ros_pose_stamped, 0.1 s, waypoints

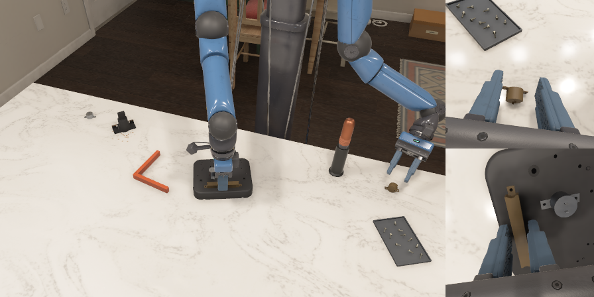R 485 26 806, -1 -1 -100, -89 -46 1, 23. L 249 503 826, 78 -20 -59, -24 -97 1, 42. Base. Camera 1206 360 1674, -67 -31 -68, -42 91 0
right_pose: {position: {x: 0.4854, y: 0.0261, z: 0.8058}, orientation: {x: 0.856, y: -0.517, z: 0.000, w: 0.004}}
right_gripper: {position: 0.0232}
left_pose: {position: {x: 0.2493, y: 0.5034, z: 0.8257}, orientation: {x: 0.886, y: -0.108, z: 0.448, w: 0.059}}
left_gripper: {position: 0.0422}
base: {forward: 0.0000, left: 0.0000, turn_left: 0.000}

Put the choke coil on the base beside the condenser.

right_pose: {position: {x: 0.4900, y: 0.0173, z: 0.8246}, orientation: {x: 0.853, y: -0.521, z: 0.000, w: -0.002}}
left_pose: {position: {x: 0.2480, y: 0.5036, z: 0.8252}, orientation: {x: 0.886, y: -0.109, z: 0.447, w: 0.058}}
base: {forward: 0.0003, left: 0.0005, turn_left: -0.001}
